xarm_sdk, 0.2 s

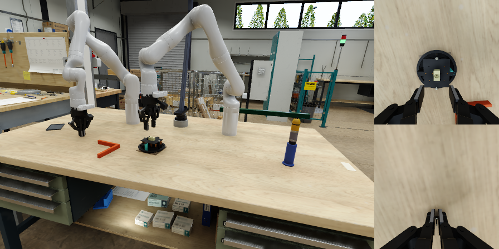R 400 -450 27, 0 0 -100, 97 -22 0, 6. L 426 -27 127, 0 0 -100, 97 -23 0, 48. Camera 1278 377 410, -93 -24 -29, -26 96 3
right.set_servo_cartesian([399.9, -450.1, 26.6, -179.7, 0.1, 77.1])
right.set_gripper_position(59)
left.set_servo_cartesian([426.4, -27.0, 126.8, 180.0, 0.0, 76.9])
left.set_gripper_position(474)

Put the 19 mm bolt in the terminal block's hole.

right.set_servo_cartesian([400.3, -448.7, 41.6, -179.8, 0.1, 77.1])
right.set_gripper_position(5)
left.set_servo_cartesian([425.2, -10.5, 132.8, 179.9, 0.0, 76.9])
left.set_gripper_position(561)
